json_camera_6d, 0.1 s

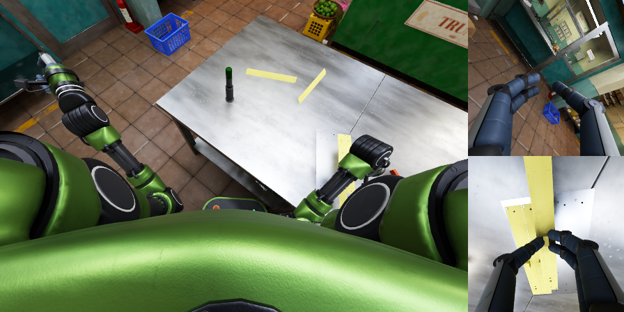R 458 80 673, 0 36 93, -98 -20 8, 5, tips 0 -11 145, 12 11 147, -12 10 147. L -571 -253 493, -83 -43 35, 24 -85 -47, 19, tips 0 19 145, 12 -18 147, -12 -18 147. Base. Camera 1480, 0 -36 -93
{"right": {"position": [0.458, 0.080, 0.673], "rotation": [-0.213, 0.911, -0.353, -0.977, -0.199, 0.076], "gripper": 0.005, "thumb": [0.000, -0.011, 0.145], "index": [0.012, 0.011, 0.147], "middle": [-0.012, 0.010, 0.147]}, "left": {"position": [-0.571, -0.253, 0.493], "rotation": [-0.501, 0.310, -0.808, 0.235, -0.850, -0.472], "gripper": 0.019, "thumb": [0.000, 0.019, 0.145], "index": [0.012, -0.018, 0.147], "middle": [-0.012, -0.018, 0.147]}, "base": [0.000, 0.000, 0.000]}

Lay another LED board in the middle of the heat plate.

{"right": {"position": [0.459, 0.072, 0.678], "rotation": [-0.213, 0.911, -0.353, -0.977, -0.199, 0.076], "gripper": 0.000, "thumb": [0.000, -0.009, 0.145], "index": [0.012, 0.009, 0.147], "middle": [-0.012, 0.009, 0.146]}, "left": {"position": [-0.571, -0.253, 0.493], "rotation": [-0.501, 0.310, -0.808, 0.235, -0.850, -0.472], "gripper": 0.019, "thumb": [0.000, 0.018, 0.145], "index": [0.012, -0.017, 0.147], "middle": [-0.012, -0.018, 0.147]}, "base": [0.000, 0.000, 0.000]}
